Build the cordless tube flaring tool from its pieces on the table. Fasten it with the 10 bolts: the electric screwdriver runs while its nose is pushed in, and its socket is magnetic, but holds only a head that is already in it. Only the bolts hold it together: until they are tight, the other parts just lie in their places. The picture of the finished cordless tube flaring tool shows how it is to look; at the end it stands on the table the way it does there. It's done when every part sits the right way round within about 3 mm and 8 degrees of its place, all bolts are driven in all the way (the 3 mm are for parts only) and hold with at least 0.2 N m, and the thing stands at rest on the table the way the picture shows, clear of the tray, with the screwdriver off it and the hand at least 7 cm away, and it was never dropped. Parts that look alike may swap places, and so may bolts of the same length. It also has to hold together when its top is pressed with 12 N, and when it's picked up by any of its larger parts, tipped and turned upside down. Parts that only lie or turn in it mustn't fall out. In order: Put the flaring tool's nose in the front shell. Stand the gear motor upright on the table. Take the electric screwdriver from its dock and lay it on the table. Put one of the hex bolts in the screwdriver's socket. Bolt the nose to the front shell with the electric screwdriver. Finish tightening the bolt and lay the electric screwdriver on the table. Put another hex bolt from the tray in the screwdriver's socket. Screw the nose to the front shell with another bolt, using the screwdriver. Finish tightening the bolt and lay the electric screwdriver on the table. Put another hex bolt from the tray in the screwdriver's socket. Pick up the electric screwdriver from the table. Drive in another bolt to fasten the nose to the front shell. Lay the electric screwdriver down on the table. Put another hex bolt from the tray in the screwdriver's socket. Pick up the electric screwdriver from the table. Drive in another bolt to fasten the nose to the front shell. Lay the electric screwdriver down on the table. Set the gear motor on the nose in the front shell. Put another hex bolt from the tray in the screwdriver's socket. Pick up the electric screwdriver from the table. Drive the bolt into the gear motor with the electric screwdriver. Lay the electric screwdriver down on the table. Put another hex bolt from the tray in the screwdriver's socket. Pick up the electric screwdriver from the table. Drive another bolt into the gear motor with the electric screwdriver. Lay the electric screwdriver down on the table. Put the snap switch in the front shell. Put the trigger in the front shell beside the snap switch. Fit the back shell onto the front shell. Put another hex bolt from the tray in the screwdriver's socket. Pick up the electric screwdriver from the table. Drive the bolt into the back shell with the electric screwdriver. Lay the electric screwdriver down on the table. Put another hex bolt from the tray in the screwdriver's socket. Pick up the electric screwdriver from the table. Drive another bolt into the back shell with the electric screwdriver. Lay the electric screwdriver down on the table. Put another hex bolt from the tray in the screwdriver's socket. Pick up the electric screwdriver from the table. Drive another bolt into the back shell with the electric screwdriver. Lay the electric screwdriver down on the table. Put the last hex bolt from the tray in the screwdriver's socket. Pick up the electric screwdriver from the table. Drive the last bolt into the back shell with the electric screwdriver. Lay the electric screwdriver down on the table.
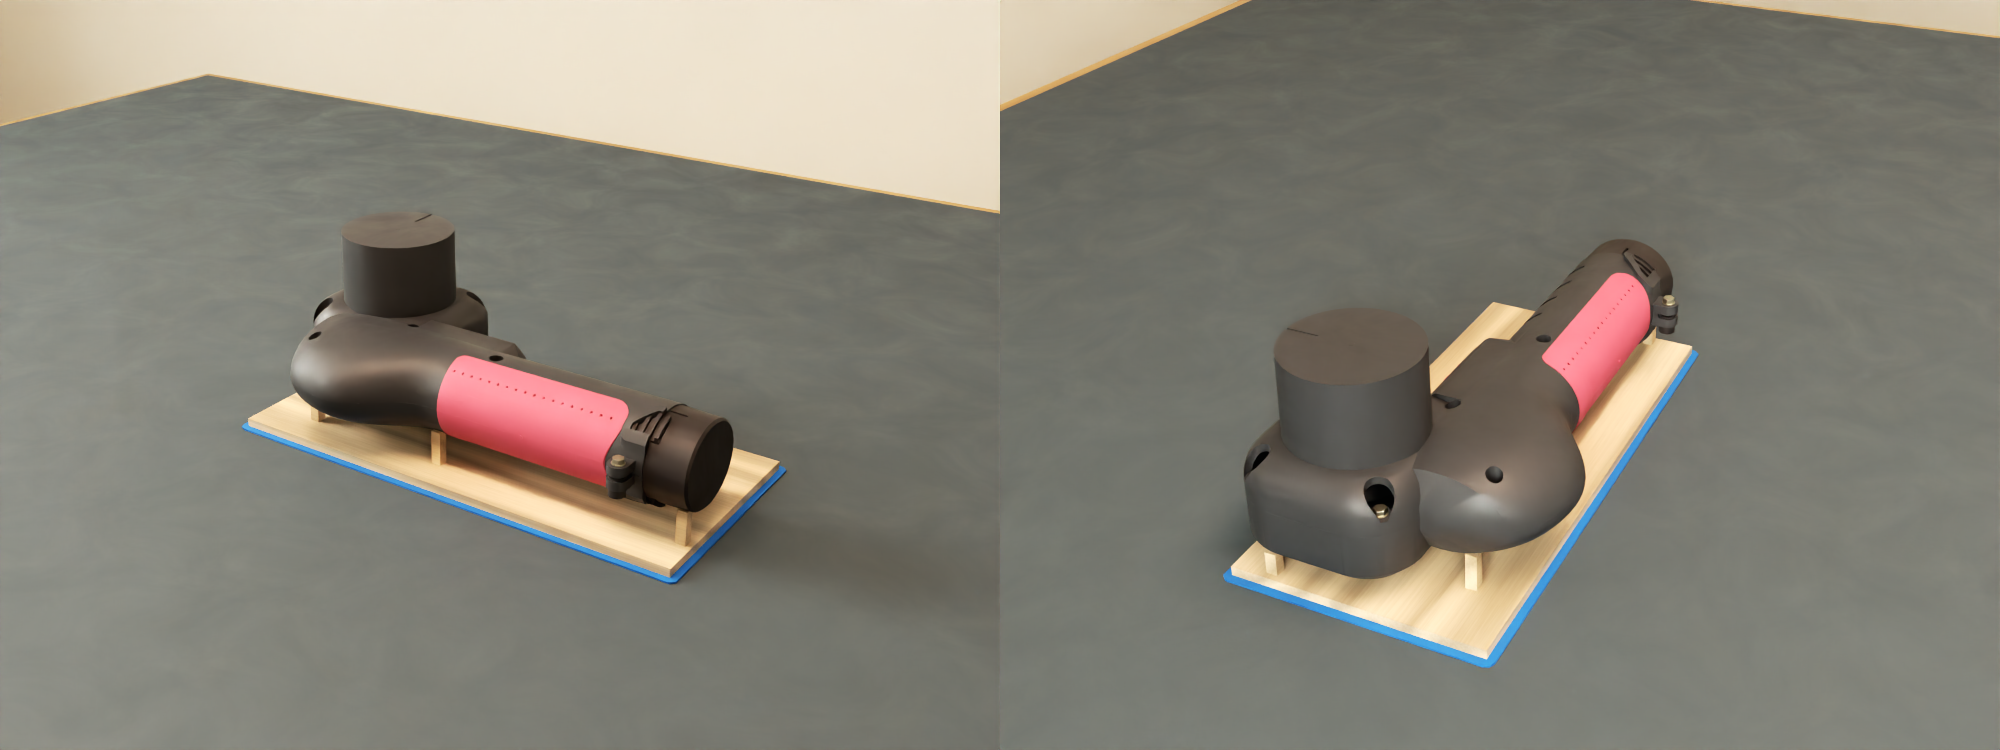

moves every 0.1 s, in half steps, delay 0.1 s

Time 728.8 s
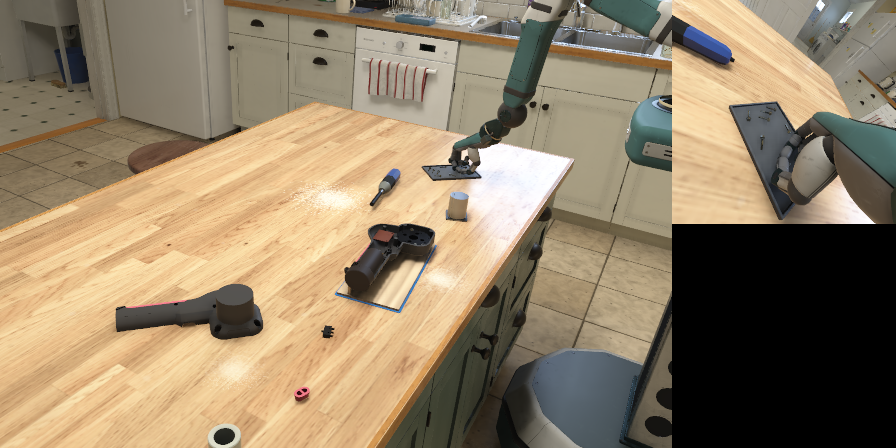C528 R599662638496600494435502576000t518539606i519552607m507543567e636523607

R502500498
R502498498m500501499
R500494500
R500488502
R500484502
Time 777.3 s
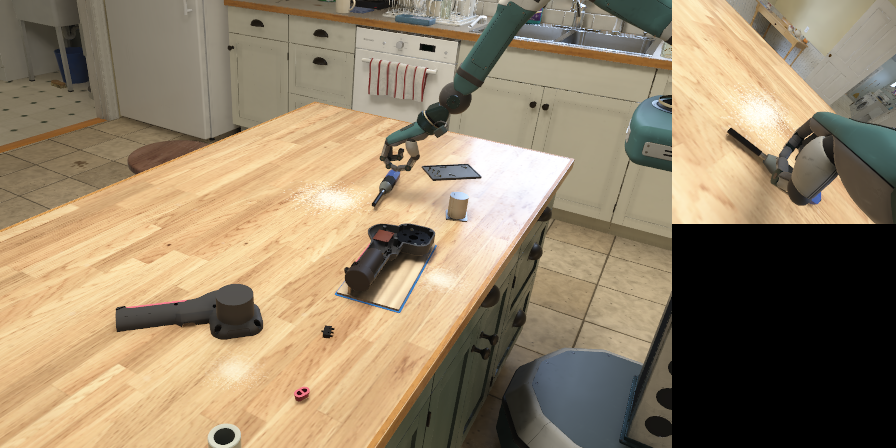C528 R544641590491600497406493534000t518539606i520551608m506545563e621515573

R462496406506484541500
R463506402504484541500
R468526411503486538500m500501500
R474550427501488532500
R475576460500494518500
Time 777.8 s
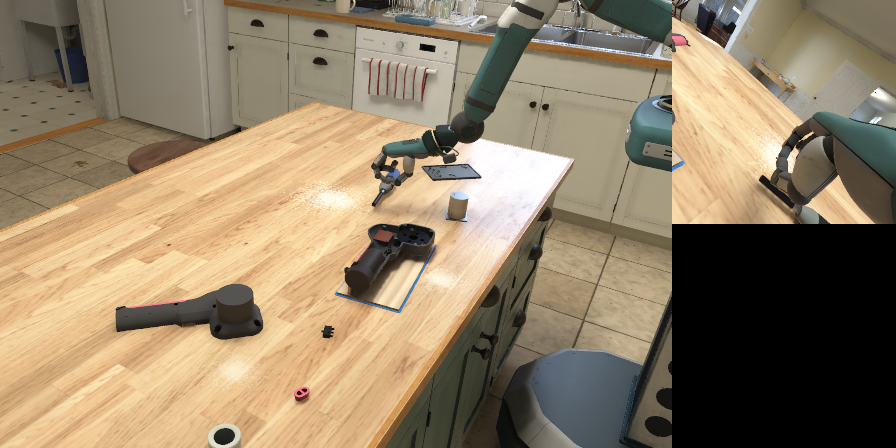C528 R535645568460591498410461521000t518539606i520551608m506545563e614526563

R477586490499498508500
R479568510500502502500
R484540517
R493516515500504500500
R499504512
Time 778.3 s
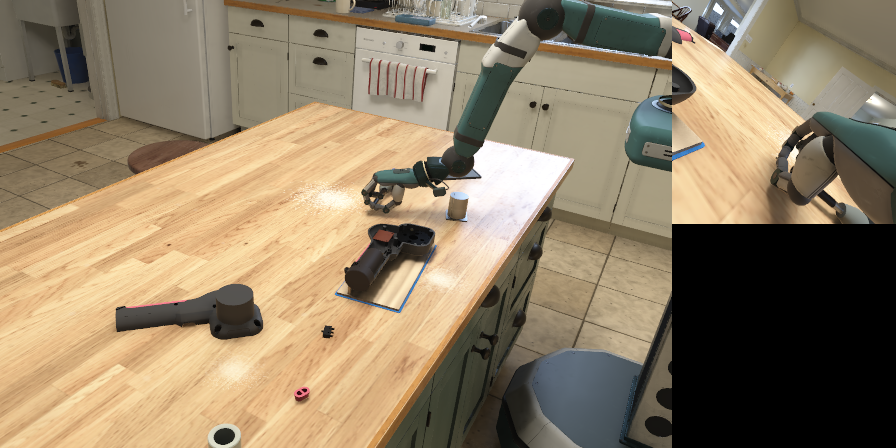C528 R530659569457590498412458522000t518539606i520551608m506545563e610541564

hold
hold
hold
Rt501505498
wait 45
Rt502505498
hold
hold
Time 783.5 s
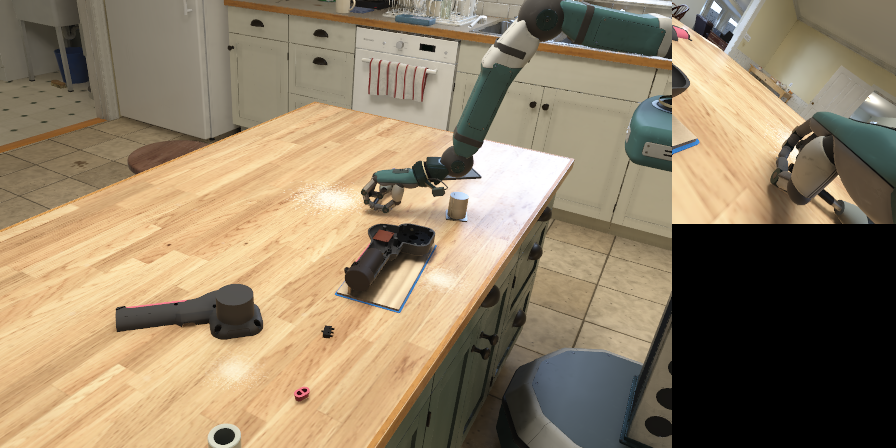C528 R530659570457590498412458522000t519539606i520551608m506545563e610541564

hold
hold
hold
hold
hold
hold
hold
hold
hold
Rt500505498
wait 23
Rt500505497
hold
hold
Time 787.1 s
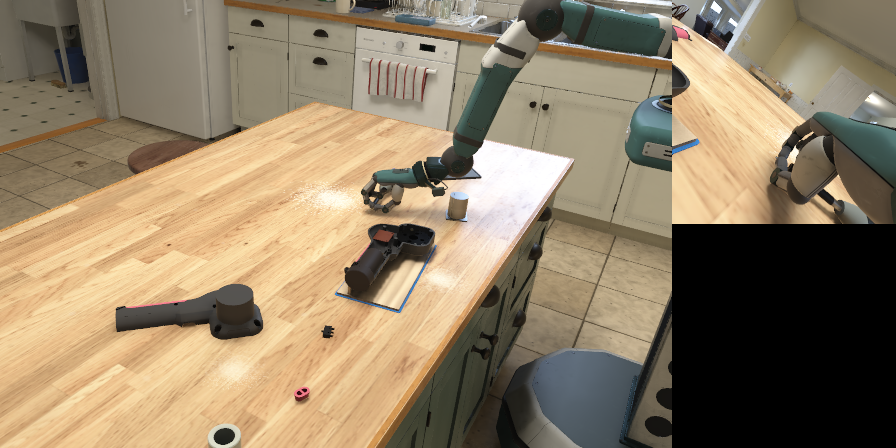C528 R530659570457590498412458522000t519539607i520551608m506545563e610541564

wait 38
Ri500496497
hold
hold
hold
hold
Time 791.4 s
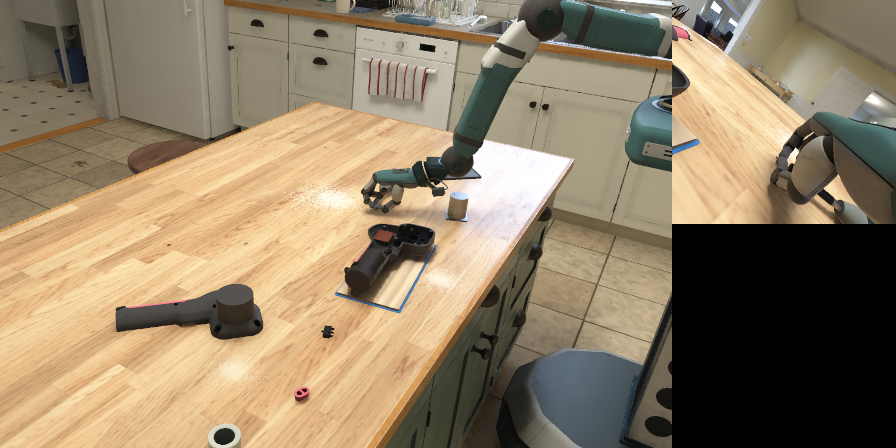C528 R530659570457590498412458522000t519539606i519551608m506545563e610541564

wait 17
R500500502498502502500
R498500504490506503500
R497500506486508503500t500504497
R499500506490506501500
R501500506
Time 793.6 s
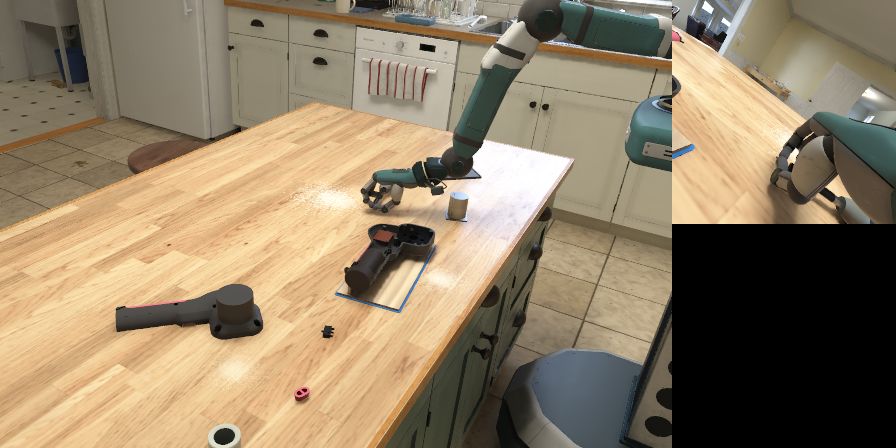C528 R529659571455589494414459529000t519539606i519551608m506545563e610542565

R501500506
R499500506500500500500
R500500504500500502500
R500498502500500504500
R502498500502500504500
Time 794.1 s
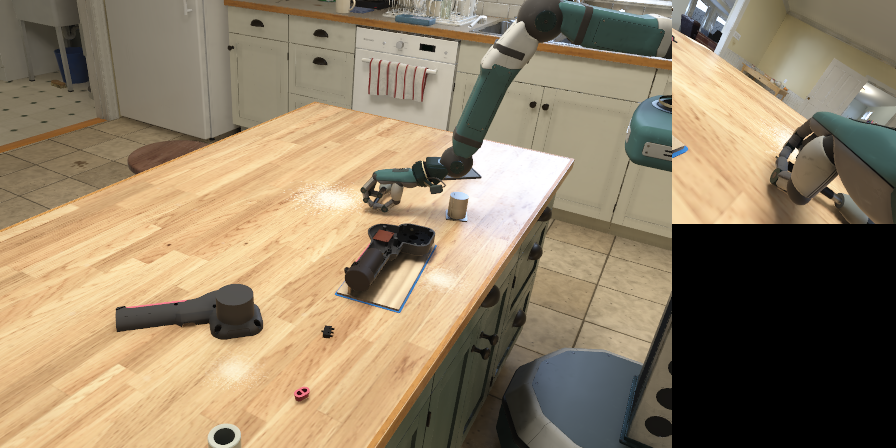C528 R530659572455589494414458530000t519539606i519551608m506545563e610542565

R504500500502500504500
R504502500502500504500
R502502500501500506500
R498502500501500506500
R498500500502500504500t500505498
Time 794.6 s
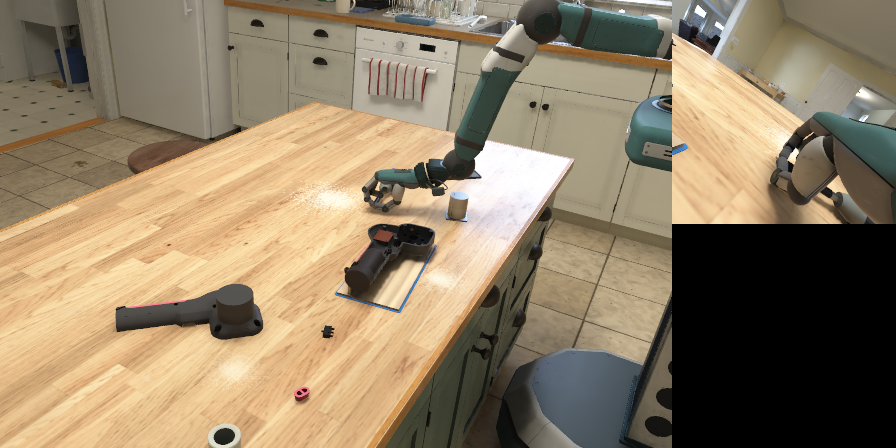C528 R530659572451587495416455529000t518539606i519551608m506545563e610543565

R498498502502500504500
R500498502502500504500
hold
hold
hold
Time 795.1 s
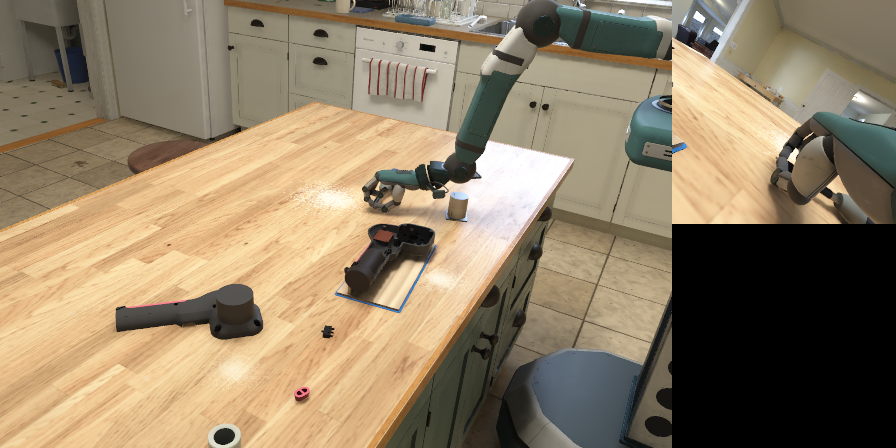C528 R530658572448586496417451528000t518539606i519551608m506545563e609544565

hold
hold
hold
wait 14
Ri501495497
hold
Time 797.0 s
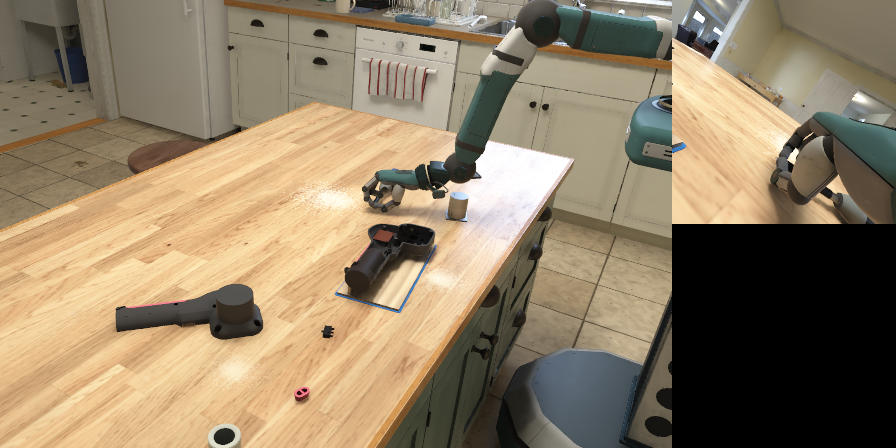C528 R529658572448586496417451528000t518539606i519551608m506545563e609544565

hold
hold
hold
hold
Rt499505497
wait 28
Rt500504497
hold
hold
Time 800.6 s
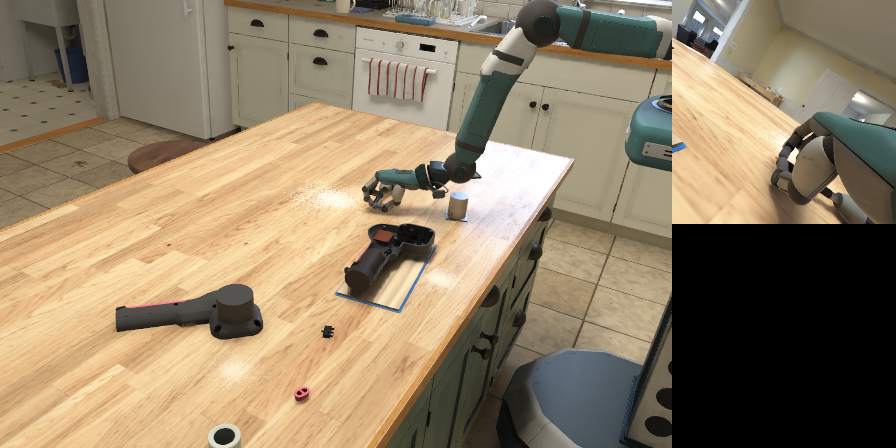C528 R529658572448586496417451528000t518539606i520551608m506545563e609544565

hold
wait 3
Rt500505498
hold
hold
hold
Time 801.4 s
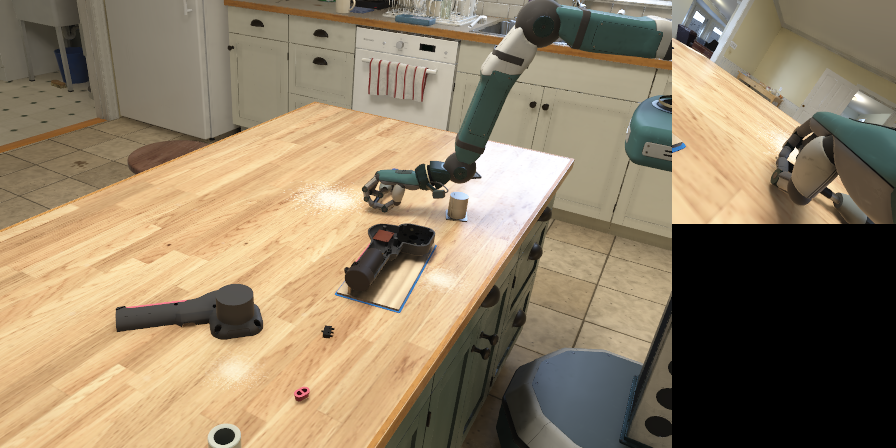C528 R530658572448586496417451528000t518539606i520551608m506545563e609544565

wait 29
Rt501505498
hold
hold
hold
hold
hold
hold
hold
hold
hold
hold
hold
hold
hold
hold
hold
hold
hold
hold
hold
hold
hold
hold
hold
hold
hold
hold
hold
hold
Rt501504498
Ri500496497
R498500498
R497500494500498500500t500503498
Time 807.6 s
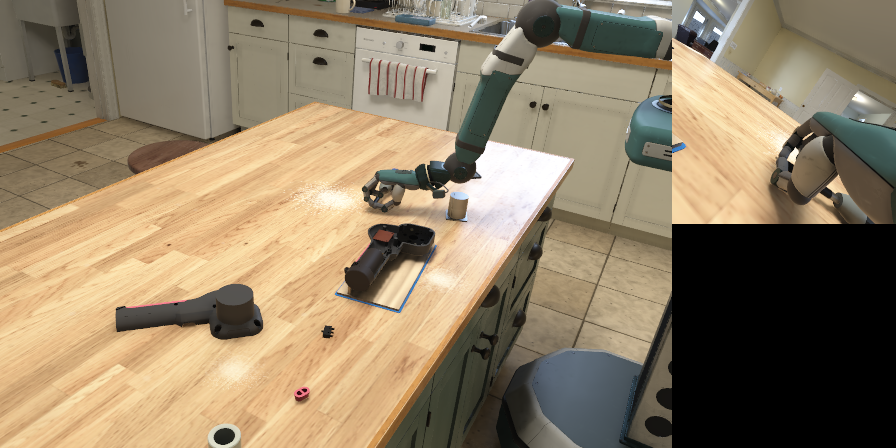C528 R529658572448586496417451528000t518539606i519551608m506545563e609544565

R497498492i501496498m500499501
hold
Ri501497498
R500500500m500500501
hold
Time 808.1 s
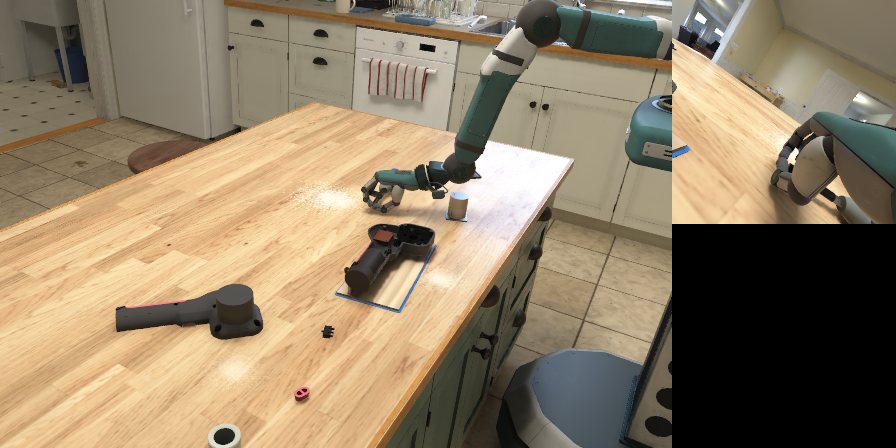C528 R529658571448586496417451528000t518539606i520551608m506544564e609544565

Rm500500501
Rt501503499
Rt500501499i500499499
Rt500499500i500501500
Rt500497500i500502500
Rt500495500i500505500m500500499
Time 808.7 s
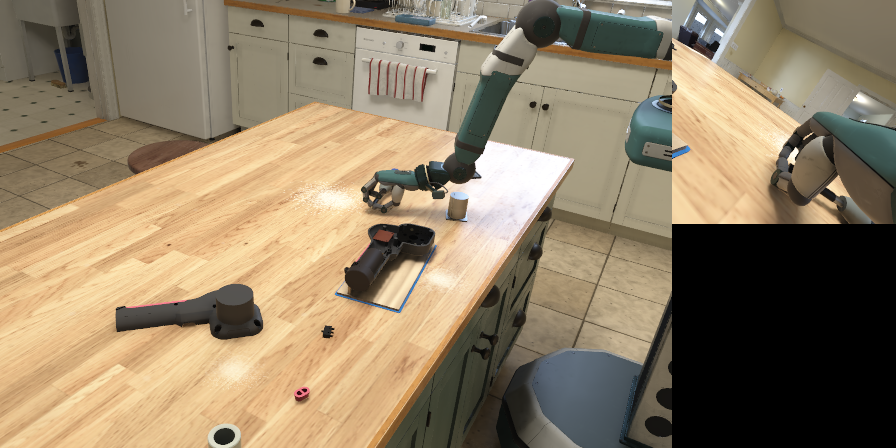C528 R529658571448586496417451528000t518538606i520552608m506544565e609544565

Rt500495500i499509500m500499502
Rt500497500m500499505
Rm500500506
Ri499501500m500500506
Rm500500505
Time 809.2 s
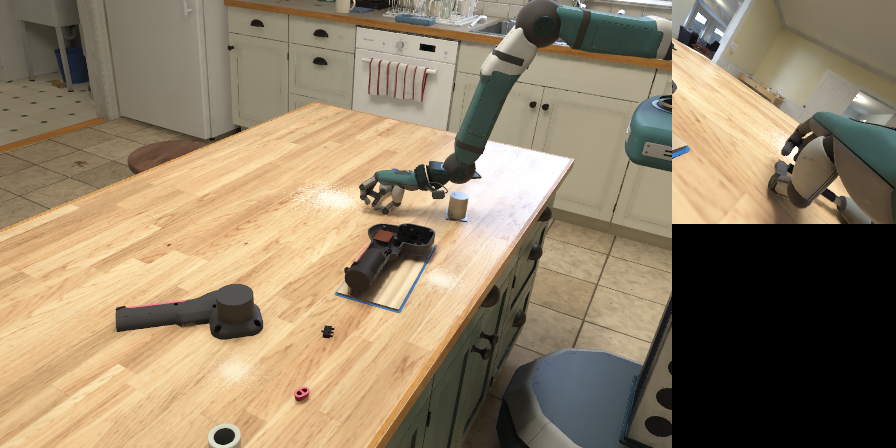C528 R529658571448586496417451528004t518533606i519561608m506544570e609544565

hold
R502496500
R504488500
R504486500
hold
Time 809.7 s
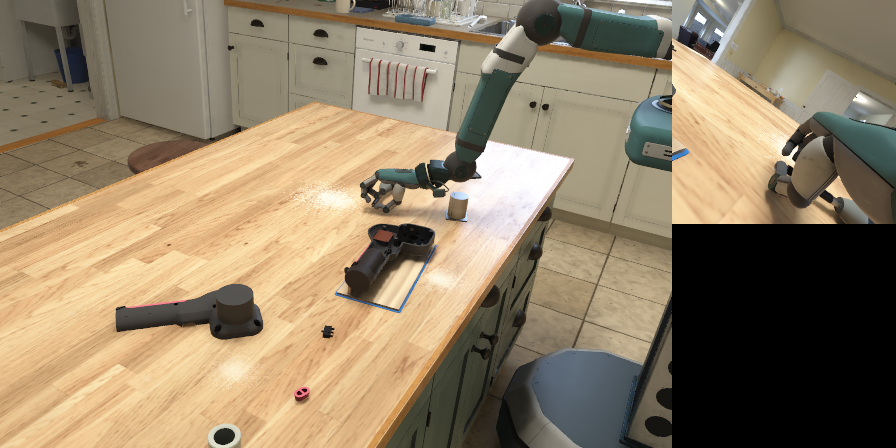C528 R529657571448585496417451528004t518533606i518561608m506543574e609543565

hold
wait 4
R502490504
R507472513500502500500
R511456531503504494500
R519452558504508480500
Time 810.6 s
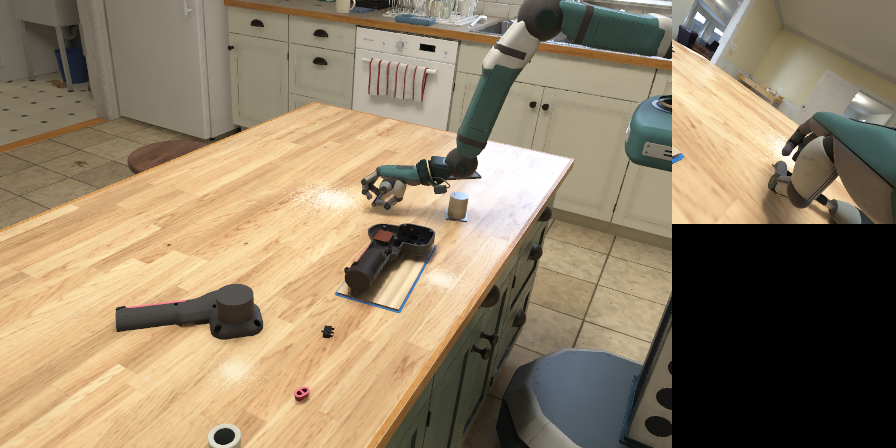C528 R530654572448585496417451528004t518533606i518561608m506543574e610540565

R525458579503510468500
R528470589504510460500
R528480595502508454500
R527482597500506452500
R528484593498506456500
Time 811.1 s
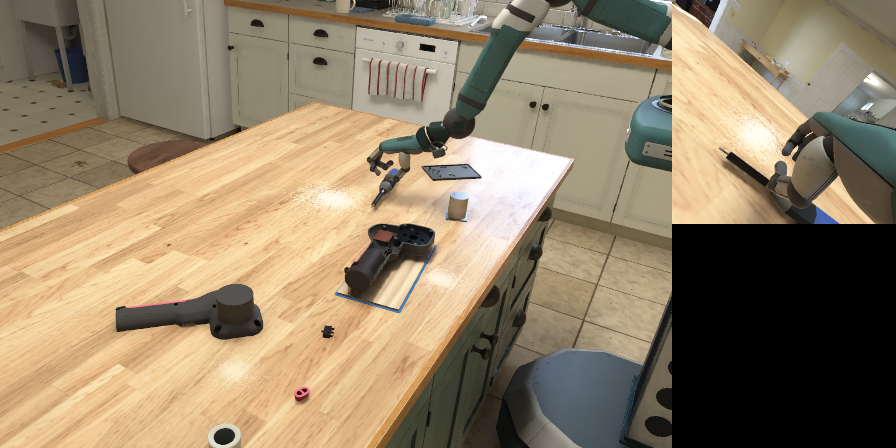C528 R538645593478597501408479534004t518533606i518561608m506543574e618522576

R525492577497504466500
R521500560498504478500
R514510545499504490500
R509512531500504496500
R505508516
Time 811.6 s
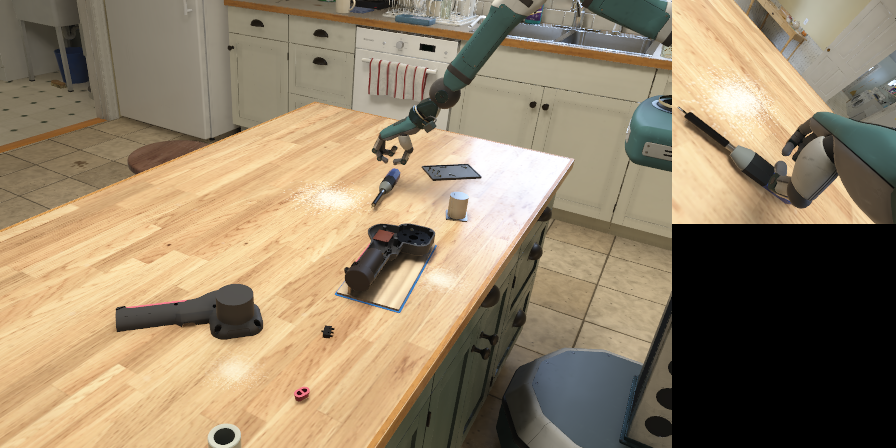C528 R544645609499600500407500538004t518533606i518561608m506543574e621522582

hold
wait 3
Ri500500501
Rt500495506i499507508m499501506
Rt500485515i499521516m499505525
Rt499467518i502535516m498529545
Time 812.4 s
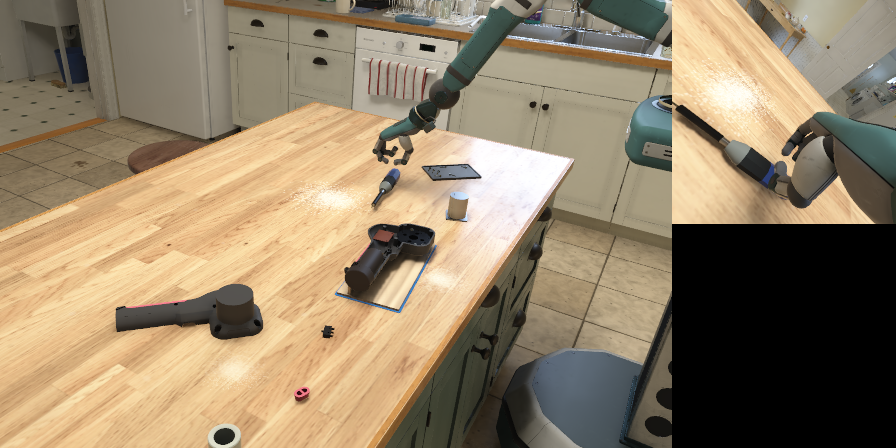C528 R544646610500600500408500538008t518531610i517565613m506543577e621522583

Rt499463511i504535508m498551543
Rt498472503i505520501m500555526
Rt498486498i505510498m503535507
Rt498494499m503518500
Rt499497499
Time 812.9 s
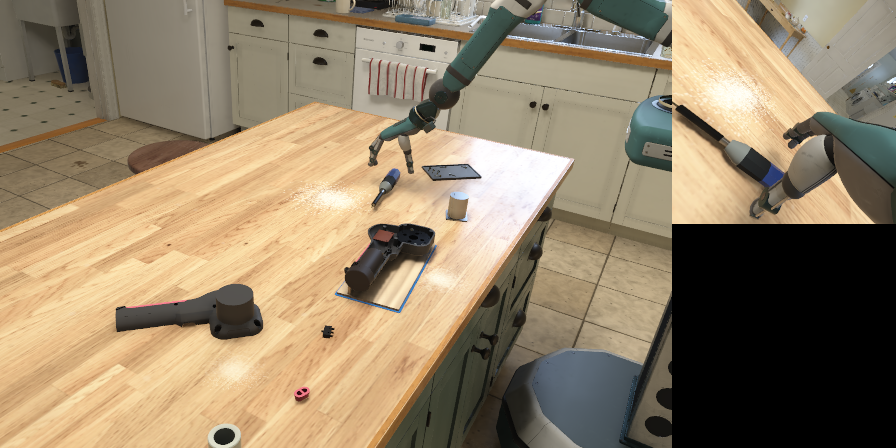C528 R544646610500600500408500538096t516491624i522603625m505599626e621522583

hold
hold
hold
hold
hold
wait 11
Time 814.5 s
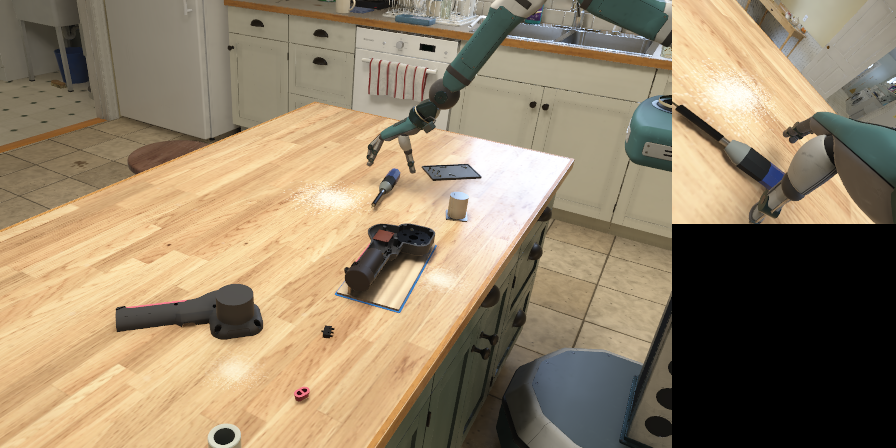C528 R544646610500600500408500538096t515488623i524605624m507606626e621522583

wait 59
R500506498500498500500t500516502i500488501m500488500
R497516492502496500500
R495528486502494498500t500514501i500488500m500489500
R496538482502492498500t500509500i500490500m500489500
R497538486502494498500t500507500i500490500m500489500
R499532494502496500500i500497500m500497499
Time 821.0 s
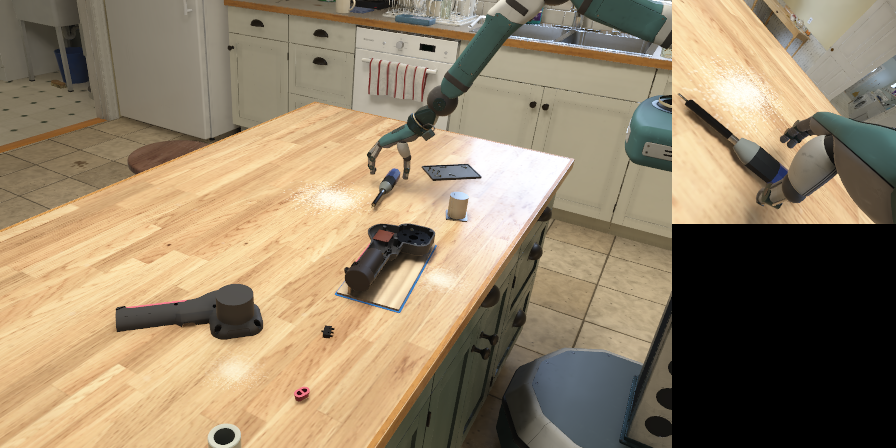C528 R543652607501600502406500534068t515506625i524588626m507590626e618528582

R498522498t501517499i500492500m500493499
R500514500t502529495i499487499m499488498
R500508500t502530493i499484498m499484497
Rt499488500i500504500m500502501
Rt499478502
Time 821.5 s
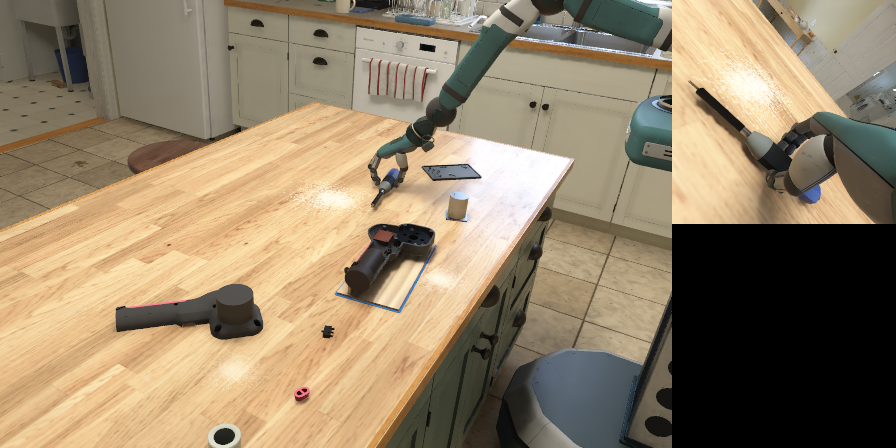C528 R543656607501600502406500533030t516529622i523573625m506576624e617530582

Rt499497501i501498500m501500501
Rt501520496i500486498m500489498
Rt503536492i499480497m500482496
Rt503529491i499486497m499486496
Rt502525492i498486497m499489497
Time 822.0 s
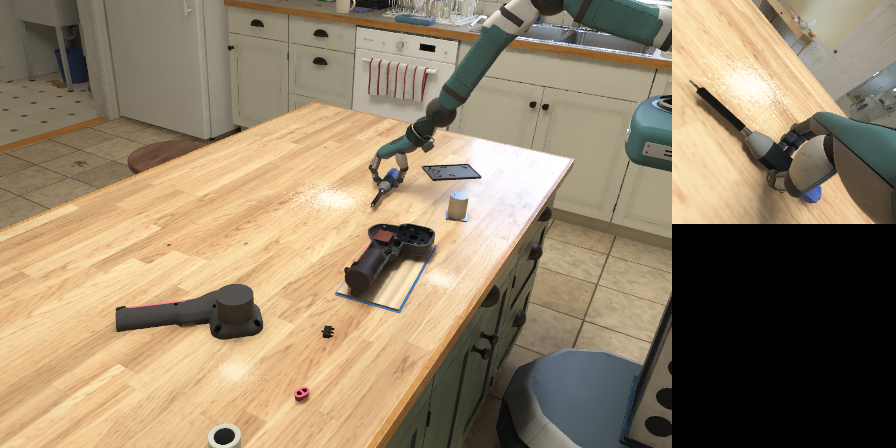C528 R543656607501600502406500533027t516529623i524571625m507571624e617531582

Rt502525491
Ri498486497
Rt503526490m500490497
hold
R500498502
